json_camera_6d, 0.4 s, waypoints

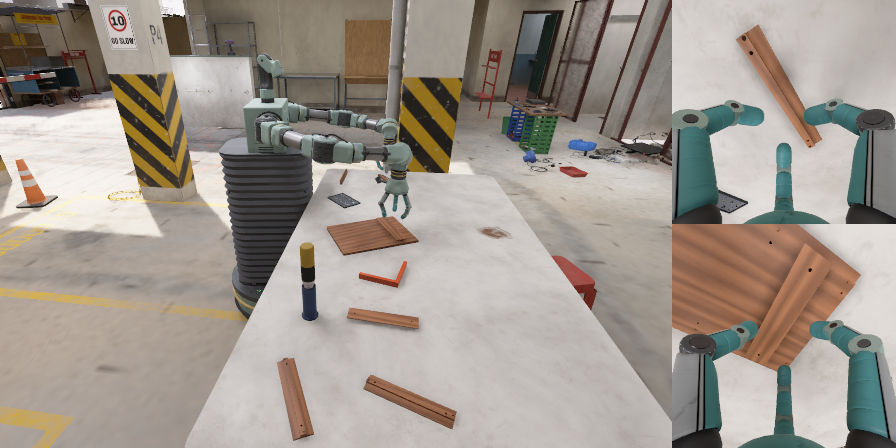R 233 -46 1403, -3 88 47, 95 -12 29, 64, tips 0 -40 147, 34 20 147, -35 20 147. L 281 -292 1929, 0 88 47, 94 -16 29, 47, tips 0 31 133, 27 -16 133, -27 -16 133. Base. Camera 702, 0 -88 -47
{"right": {"position": [0.233, -0.046, 1.403], "rotation": [-0.313, -0.453, 0.835, 0.949, -0.123, 0.289], "gripper": 0.064, "thumb": [0.000, -0.040, 0.147], "index": [0.034, 0.020, 0.147], "middle": [-0.035, 0.020, 0.147]}, "left": {"position": [0.281, -0.292, 1.929], "rotation": [-0.336, -0.438, 0.834, 0.942, -0.161, 0.295], "gripper": 0.047, "thumb": [0.000, 0.031, 0.133], "index": [0.027, -0.016, 0.133], "middle": [-0.027, -0.016, 0.133]}, "base": [0.000, 0.000, 0.000]}

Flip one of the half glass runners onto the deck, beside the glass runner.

{"right": {"position": [0.233, -0.046, 1.403], "rotation": [-0.313, -0.452, 0.835, 0.949, -0.123, 0.289], "gripper": 0.064, "thumb": [0.000, -0.040, 0.147], "index": [0.034, 0.020, 0.147], "middle": [-0.035, 0.020, 0.147]}, "left": {"position": [0.283, -0.236, 1.953], "rotation": [-0.335, -0.442, 0.832, 0.942, -0.177, 0.286], "gripper": 0.047, "thumb": [0.000, 0.031, 0.133], "index": [0.027, -0.016, 0.133], "middle": [-0.027, -0.016, 0.133]}, "base": [0.000, 0.000, 0.000]}
